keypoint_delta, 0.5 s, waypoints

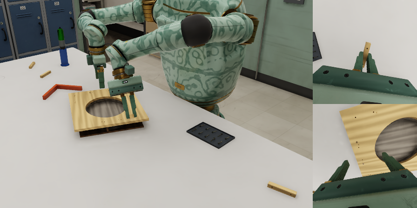R -238 539 1256, 0 100 -1, 30 -1 -96, 98. L -83 521 928, 20 84 -51, -97 11 -20, 12. Base. Camera 1402, 0 46 89, 100 0 0

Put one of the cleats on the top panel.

R500500500 L481498511501515530470527543
